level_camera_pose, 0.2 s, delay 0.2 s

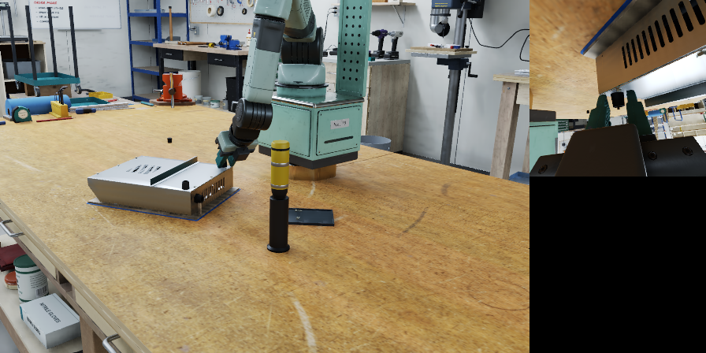R -102 369 1369, -35 69 63, -87 0 -49, 25. Camera 1217, 0 29 96, 100 -1 0
R475592592465569563413500451025

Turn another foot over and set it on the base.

R474588592
